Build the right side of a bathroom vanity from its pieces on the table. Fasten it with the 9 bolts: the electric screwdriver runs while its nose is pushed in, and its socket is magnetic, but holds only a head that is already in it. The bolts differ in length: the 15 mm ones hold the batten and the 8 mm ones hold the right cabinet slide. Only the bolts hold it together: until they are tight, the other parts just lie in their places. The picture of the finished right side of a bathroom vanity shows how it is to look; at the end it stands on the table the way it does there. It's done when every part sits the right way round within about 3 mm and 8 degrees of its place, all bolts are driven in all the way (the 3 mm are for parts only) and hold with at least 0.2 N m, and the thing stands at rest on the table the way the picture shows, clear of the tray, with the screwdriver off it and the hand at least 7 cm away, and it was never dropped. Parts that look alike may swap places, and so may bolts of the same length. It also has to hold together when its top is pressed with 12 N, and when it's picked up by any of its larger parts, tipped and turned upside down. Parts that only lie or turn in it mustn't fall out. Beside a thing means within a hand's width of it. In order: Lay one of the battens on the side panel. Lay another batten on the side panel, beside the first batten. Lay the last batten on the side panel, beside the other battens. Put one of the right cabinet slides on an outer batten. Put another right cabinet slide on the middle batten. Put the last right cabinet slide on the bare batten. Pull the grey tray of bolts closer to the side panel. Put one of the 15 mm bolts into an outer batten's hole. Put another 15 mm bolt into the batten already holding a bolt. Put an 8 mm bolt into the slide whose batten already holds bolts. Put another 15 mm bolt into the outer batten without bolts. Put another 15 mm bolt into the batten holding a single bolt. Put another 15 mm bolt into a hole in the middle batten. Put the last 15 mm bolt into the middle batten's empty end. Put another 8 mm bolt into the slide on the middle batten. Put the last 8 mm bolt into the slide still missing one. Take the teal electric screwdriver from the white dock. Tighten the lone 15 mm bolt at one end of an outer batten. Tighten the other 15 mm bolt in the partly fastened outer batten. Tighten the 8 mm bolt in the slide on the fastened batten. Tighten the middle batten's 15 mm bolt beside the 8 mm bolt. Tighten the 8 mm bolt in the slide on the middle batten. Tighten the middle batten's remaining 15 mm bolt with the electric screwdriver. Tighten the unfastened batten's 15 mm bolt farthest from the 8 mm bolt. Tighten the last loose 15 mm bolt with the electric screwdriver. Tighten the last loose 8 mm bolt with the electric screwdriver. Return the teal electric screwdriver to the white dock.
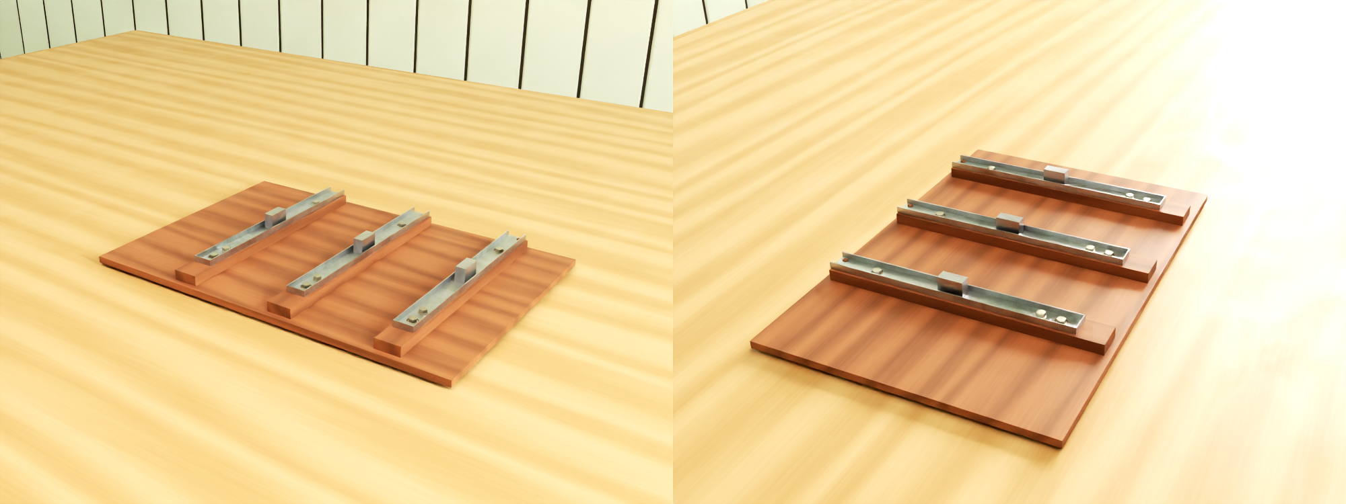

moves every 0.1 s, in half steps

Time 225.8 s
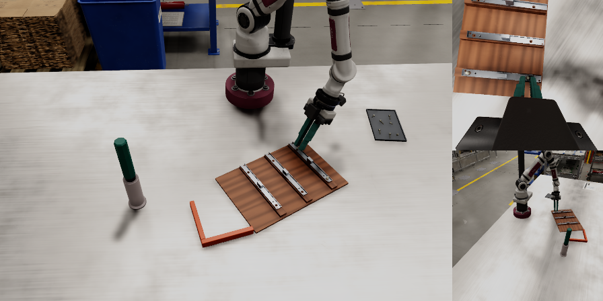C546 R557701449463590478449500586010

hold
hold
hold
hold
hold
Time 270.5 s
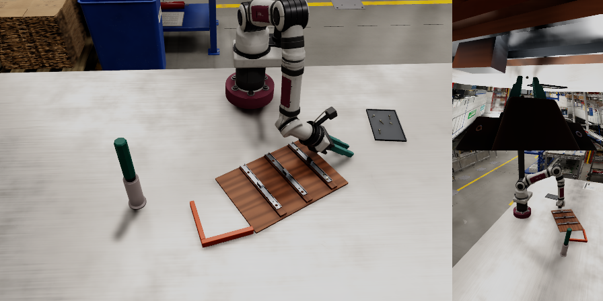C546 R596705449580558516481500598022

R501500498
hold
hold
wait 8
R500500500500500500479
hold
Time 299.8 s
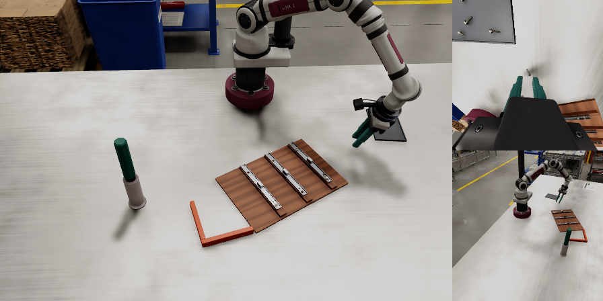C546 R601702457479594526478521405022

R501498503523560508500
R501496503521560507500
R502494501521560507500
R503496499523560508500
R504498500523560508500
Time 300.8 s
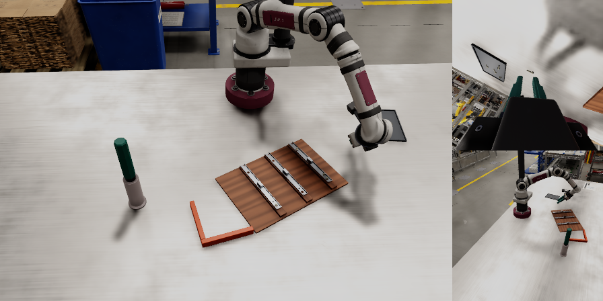C546 R603701458520574564407535488022

R504500502523560508500
R501500503523560508500
R501502503521558507500
R501502503521558507500
R502502501523560508500
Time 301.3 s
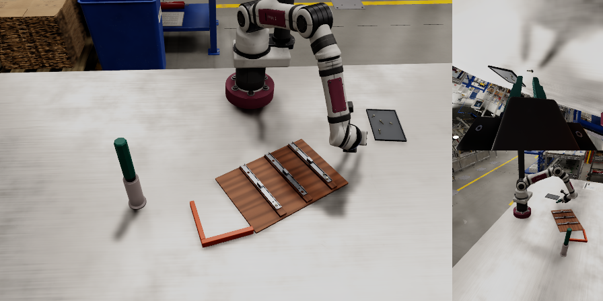C546 R604701458549564559414525544022

R501502498523560508500
R499502497523560508500
R497502497521558507500
R498502495521556507500
R499502497519550506500
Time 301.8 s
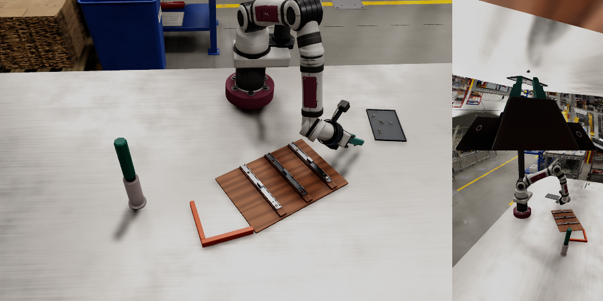C546 R603702457571559539448507585022

R499502497515540507500
R499500497509526504500
R501500498504512502500
hold
hold
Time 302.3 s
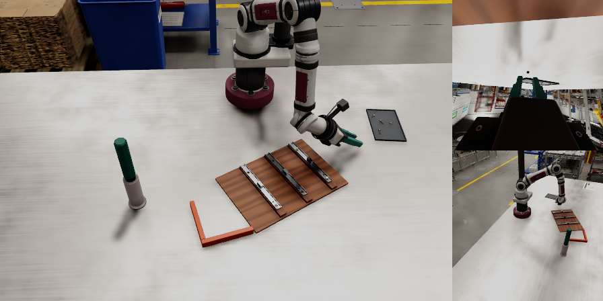C546 R603702457576559527467499594022

hold
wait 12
R498508499
R499518497
R501518498
R502512501
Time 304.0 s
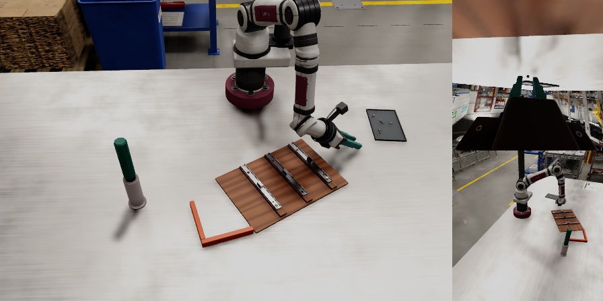C546 R603705457576558528466499594022

R500506500
hold
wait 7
R500502500
R500502500502500501479
hold
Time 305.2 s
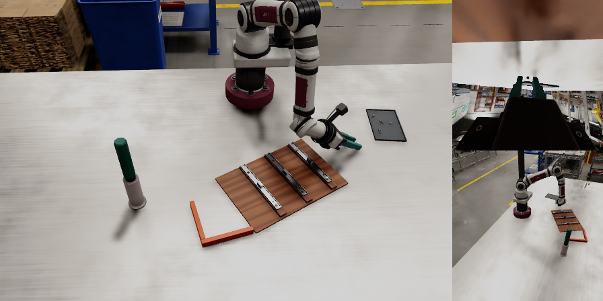C546 R603705457577558528466499594018

hold
hold
hold
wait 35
R499498502
R498482504
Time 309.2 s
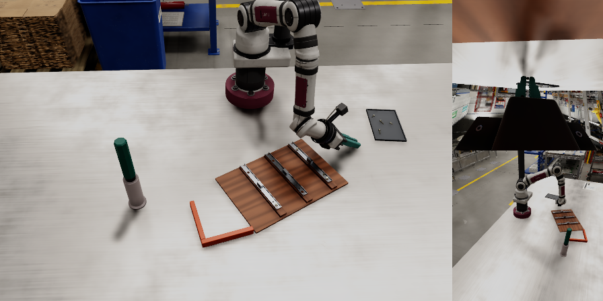C546 R603705457576558528466499594006

R496462505501500503500
R485440509506498507500
R472432514513494515500
R445452521522490529500
R419480525526488544500
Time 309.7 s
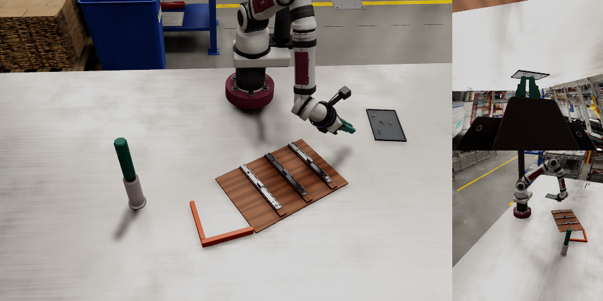C546 R595692460566566537464484592006

R399504514523490556500
R392514502517494560500
R392514491510498561500
R394510481504502561500
R396506469498506558500
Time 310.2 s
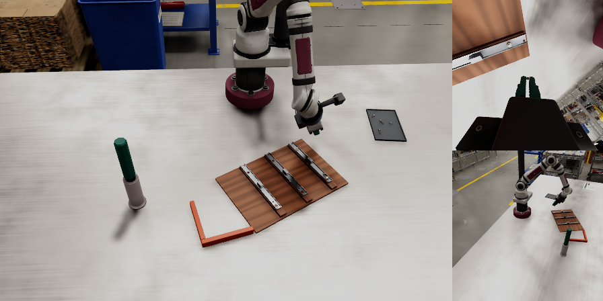C546 R568694459527585546479459589006

R396504458493508556500
R399498451487508553500
R402494445484510552500
R407490443480512550500
R412486441476512549500
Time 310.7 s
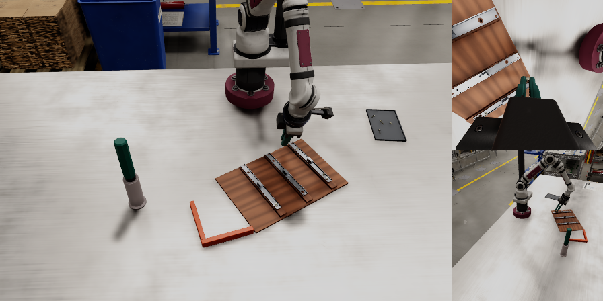C546 R543693446491594534505466594006

R414482438473514545500
R416480434472514542500
R419486431470512539500
R429496433471512535500
R446518445475510526500
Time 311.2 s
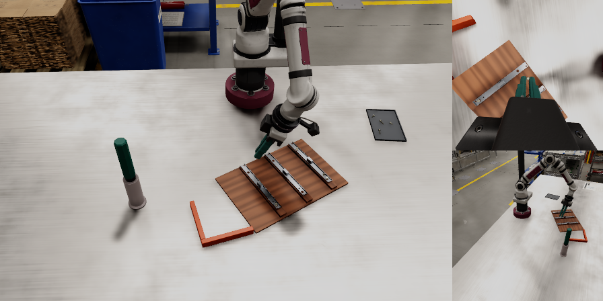C546 R523690430463592515523494597006

R461534459480506520500
R479542478486502511500
R491536490
R499522497497500501500
hold
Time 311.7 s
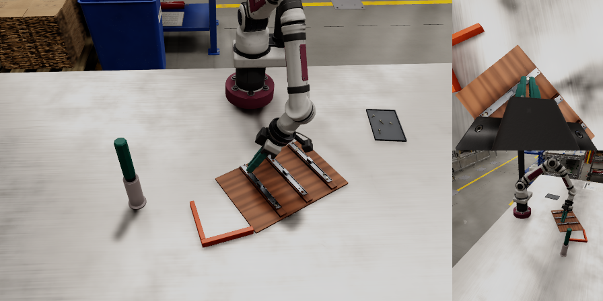C546 R519698426457590509525503597006

hold
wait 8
R500502500
R500508500
R499512502
R499510502
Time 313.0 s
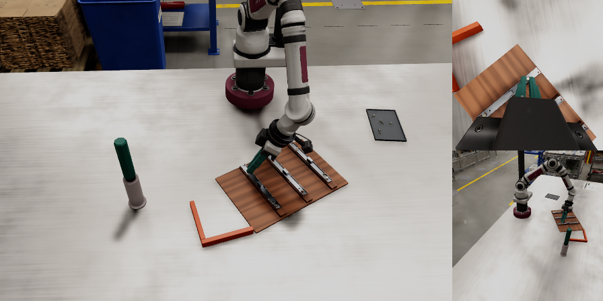C546 R519699426457590509525503597006

R499506502
R500506500
R502506501
hold
hold
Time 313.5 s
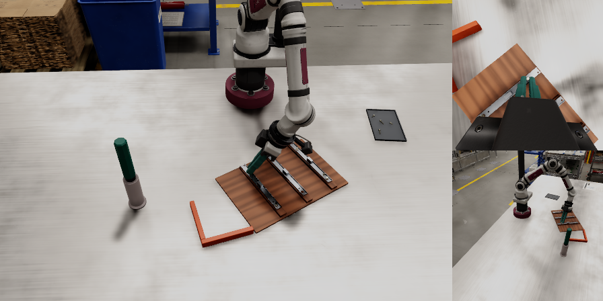C546 R519700426457590509525503597006

hold
hold
hold
hold
hold
